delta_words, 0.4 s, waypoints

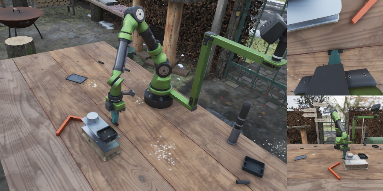R -86 730 842, 0 100 0, -66 0 75, 0. Camera 756, 4 56 82, 100 -7 0

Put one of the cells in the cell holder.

R right 9 up 2 away 8 tipaway 0 open 15
